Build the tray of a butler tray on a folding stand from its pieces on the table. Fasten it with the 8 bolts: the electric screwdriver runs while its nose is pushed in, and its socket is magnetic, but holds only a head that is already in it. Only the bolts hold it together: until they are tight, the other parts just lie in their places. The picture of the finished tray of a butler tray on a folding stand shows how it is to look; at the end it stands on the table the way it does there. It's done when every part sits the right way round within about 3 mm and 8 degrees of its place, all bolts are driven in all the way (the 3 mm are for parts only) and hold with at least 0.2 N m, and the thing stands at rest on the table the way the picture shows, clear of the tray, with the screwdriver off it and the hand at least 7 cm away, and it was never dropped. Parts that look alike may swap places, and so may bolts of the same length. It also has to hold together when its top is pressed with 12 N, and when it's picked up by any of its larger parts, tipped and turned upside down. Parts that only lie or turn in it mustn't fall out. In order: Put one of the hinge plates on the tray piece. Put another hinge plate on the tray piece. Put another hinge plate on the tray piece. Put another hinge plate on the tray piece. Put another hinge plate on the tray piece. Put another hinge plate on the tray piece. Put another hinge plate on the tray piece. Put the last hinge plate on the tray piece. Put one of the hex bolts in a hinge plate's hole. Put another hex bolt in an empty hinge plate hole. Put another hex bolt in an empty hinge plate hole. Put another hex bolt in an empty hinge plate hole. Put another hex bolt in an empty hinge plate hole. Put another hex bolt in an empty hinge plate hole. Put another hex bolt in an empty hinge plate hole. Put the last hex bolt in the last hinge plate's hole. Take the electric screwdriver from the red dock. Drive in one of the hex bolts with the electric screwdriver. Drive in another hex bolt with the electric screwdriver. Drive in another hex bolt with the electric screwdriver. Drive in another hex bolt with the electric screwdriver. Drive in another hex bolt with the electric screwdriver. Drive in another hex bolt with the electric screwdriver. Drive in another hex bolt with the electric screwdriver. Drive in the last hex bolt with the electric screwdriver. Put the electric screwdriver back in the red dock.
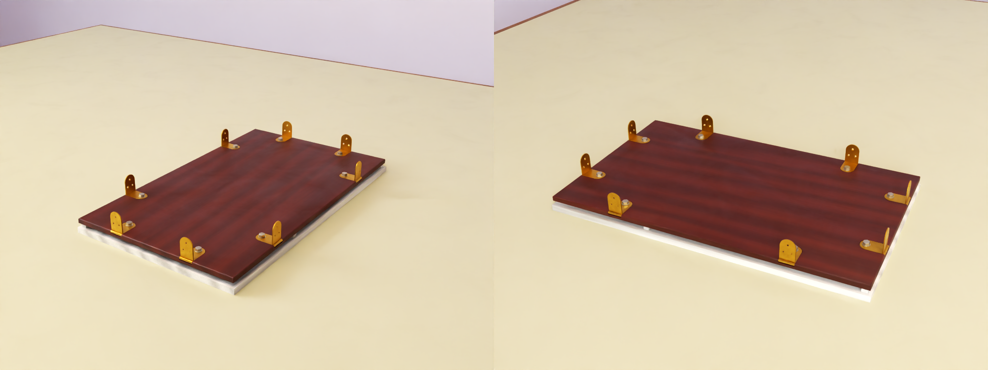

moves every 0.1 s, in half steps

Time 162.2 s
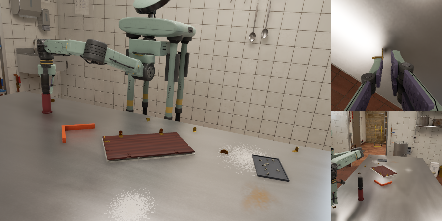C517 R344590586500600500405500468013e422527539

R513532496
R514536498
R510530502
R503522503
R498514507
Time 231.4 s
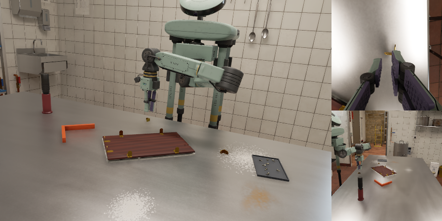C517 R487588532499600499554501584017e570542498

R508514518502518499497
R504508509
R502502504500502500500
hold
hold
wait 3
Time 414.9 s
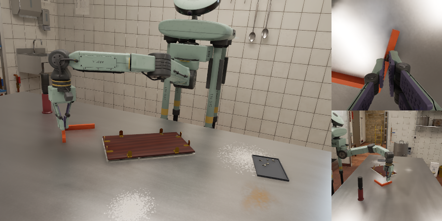C517 R410592470500600500422500437006e497533495

R481512506500494500500
hold
R500500500
hold
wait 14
R502502499
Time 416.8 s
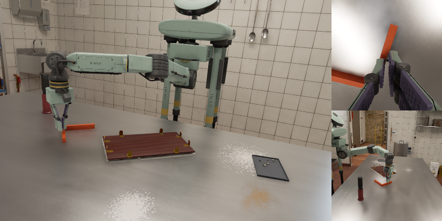C517 R408593471500600500424500436006e495534495

R503508497
R506512493
R504512494
R503510497
R501508497
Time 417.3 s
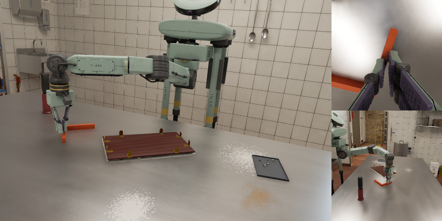C517 R409596470500600500424500436006e496535495

hold
R502502499
hold
hold
hold
hold
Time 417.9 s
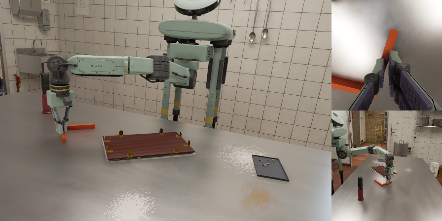C517 R409596469500600500424500436006e496535495

R500502500500500500514
R500502500500500500505
hold
R500504500
hold
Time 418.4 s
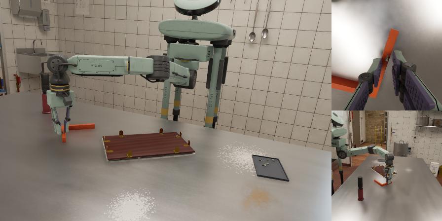C517 R409596469500600500424500436015e496535495

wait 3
R499502498
R498496501
R498490501495502498504
R500486500486508493500
R501490497477512488500
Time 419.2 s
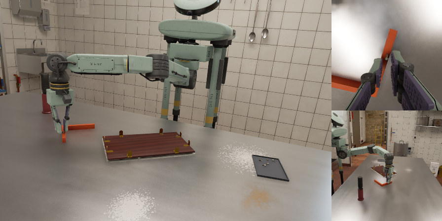C517 R409594469502600496422499437016e495533495

R501494497474514485496
R501496497474514485500
R501498497480510489500
R502500499485508491500
R502500499484508488500
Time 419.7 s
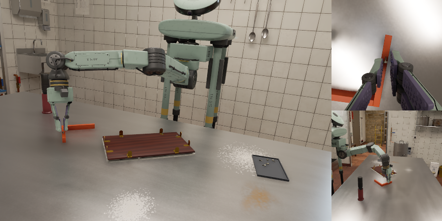C517 R409594469511596476416496446012e491529499

R502500499477510484500
R500500500474512481500
R502500499471510480504
R501502502467508480500
R500502504468506482500
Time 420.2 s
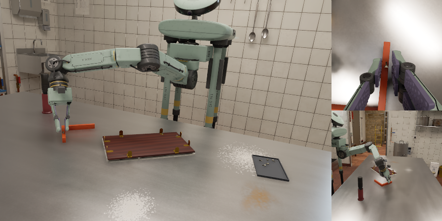C517 R410594469523585452411499455015e484526504

R498502505476504485500
R499502503483500490497
R499502503483500490500
R497504503480500489500
R496504506472500486500
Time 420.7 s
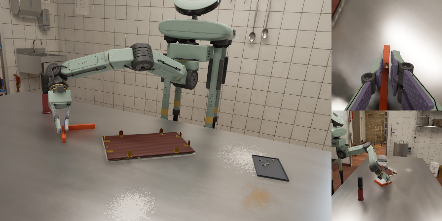C517 R409594470531571436410500456012e477527509

R499506507467500484500
R497506508464500483500
R497506508464500483500
R496506506466500482500
R496506506466500482500
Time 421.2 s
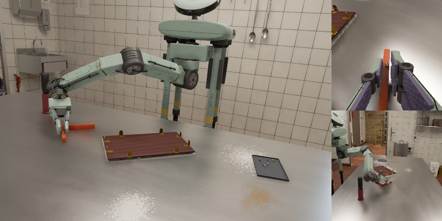C517 R409596471540542419410500456013e466533517

R494504507468500483500
R496504506473500488500
R499502503484500494500
R501500502
hold
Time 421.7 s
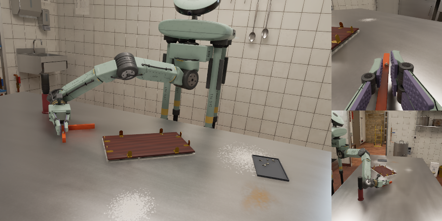C517 R408597472543522412410500456013e460539522

hold
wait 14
R500500496
R502502490500498500500
R504502489
R503502492502498499500
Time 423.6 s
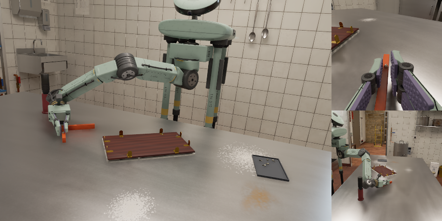C517 R408597471544522413411500455013e461539521

hold
R499500498500498500500
R500500500500500500497
R500502500500500500500
hold
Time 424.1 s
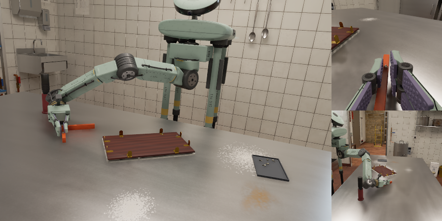C517 R408597470544523413411500454009e461540521

R499504503
hold
R500504500500500500491
R500504500
hold
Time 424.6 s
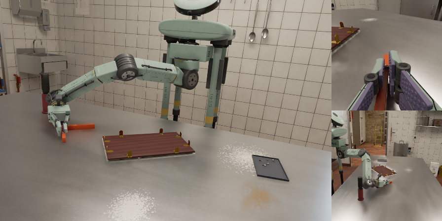C517 R409597471545522413411500454006e460540522

hold
hold
hold
hold
hold
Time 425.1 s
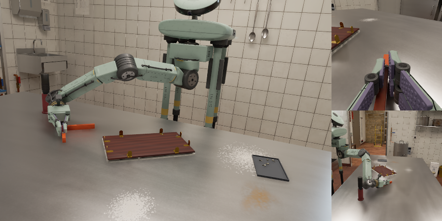C517 R409597470545522413411500454005e460540522

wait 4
R498502501
R500488500
R500470500
R511458500504500500500
R522458499512502497500
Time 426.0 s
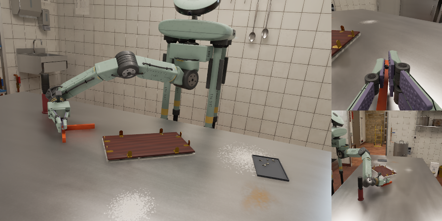C517 R409592471544524414411501454005e462536521

R541458495522504495500
R558458494530506493500
R576466494533506492500
R588478496536508493500e600442444
R596492494538510492500
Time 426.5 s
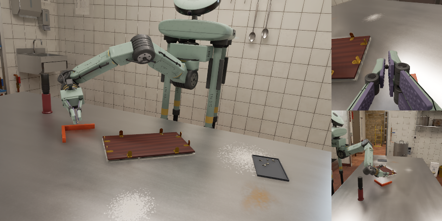C517 R425583470540543419409517463004e482518510

R600500493538510492500e616466446
R598504493538512492500e622484445
R596506490539512494500e630504444
R595504488537514494500e632516452
R597502487536516497500e639520462
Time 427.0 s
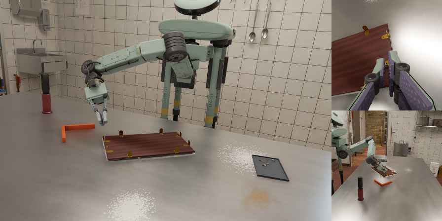C517 R451583468534565433407531483004e514514496

R598502489536516497500
R596504490536518497500e631518490
R595506492534520498500e632538491
R598508493533520501500
R596506494533520501500
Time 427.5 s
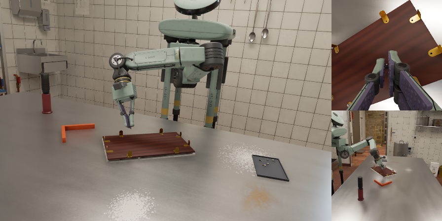C517 R476584465524584451406533510004e551520494

R599504495533522501500
R595504497531522501500e613530537
R597506496532522503500
R596504494530522504500
R595502492529524507500e589522552
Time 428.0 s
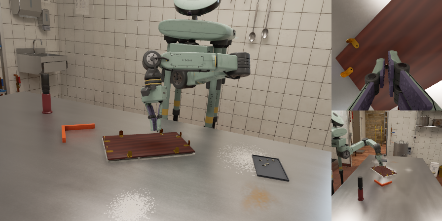C517 R502585464514595473411524538004e581527504

R592508494529524507500
R583514496527522507500
R575520495523520507500
R566520497520520506500
R554518498516516506500
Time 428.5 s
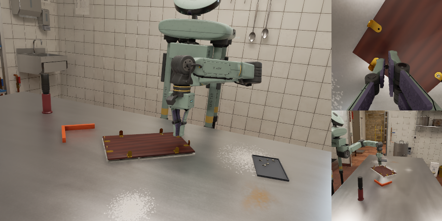C517 R523589463503600493419507559004e597536515

R539516500513512505500
R522510499
hold
R500500500500500500500
R500500500
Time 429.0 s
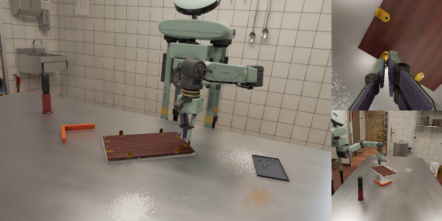C517 R528591463501600499423501563004e600539518

hold
hold
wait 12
R494504492499500498500
R487508482498500496500
R486514482
